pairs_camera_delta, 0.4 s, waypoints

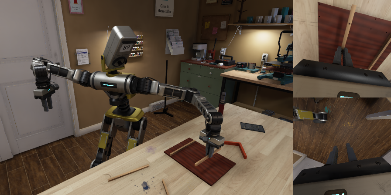R -549 59 1015, 0 93 36, -11 36 -93, 27. L 323 293 938, 0 93 36, -61 -29 74, 7. Base. Camera 679, 0 -93 -36

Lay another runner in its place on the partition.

R: position x=+0 y=+0 z=+0 rotation rx=+0.1 ry=-0.7 rz=-0.2 | L: position x=+3 y=+12 z=+4 rotation rx=-0.1 ry=-0.2 rz=-0.2 grip=-7 | base forward=+0 left=+0 turn_left=+0.0
